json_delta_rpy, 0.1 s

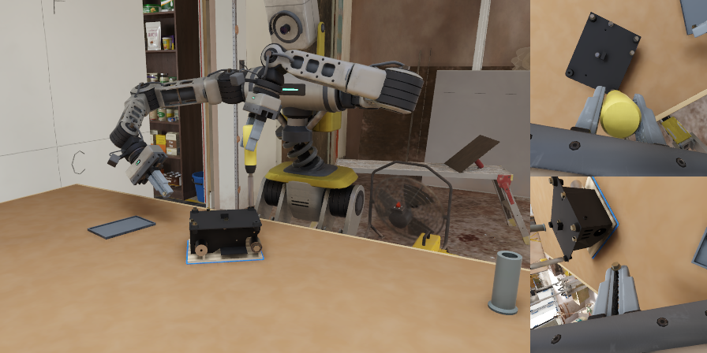R 402 -203 99, 6 75 -66, 17 -66 -73, 4. L 374 35 242, 27 -23 -94, -65 -76 0, 34. Base. Camera 1280 602 418, -84 -48 -23, -50 87 0

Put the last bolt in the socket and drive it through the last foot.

{"right": {"position": {"x": -1.5, "y": 7.2, "z": 1.9}, "rotation": {"roll": 2.1, "pitch": -7.3, "yaw": 4.4}, "grip": 0.00}, "left": {"grip": 0.22}}
